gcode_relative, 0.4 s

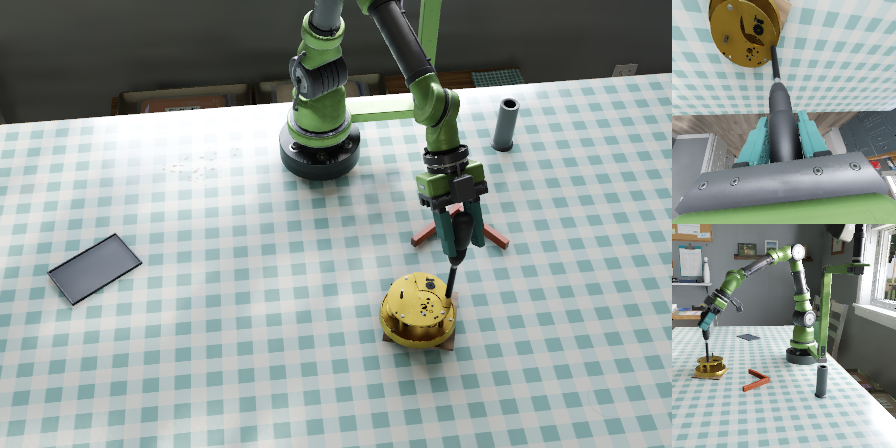R 454 184 984, 55 16 -82, -28 96 0, 39. Camera 1229 -98 1974, -64 7 -76, 11 99 0

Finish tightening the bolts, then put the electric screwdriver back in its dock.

G91 G1 X-0.6 Y0.3 Z-5.1 A0.0 B0.0 C0.0 S29.2
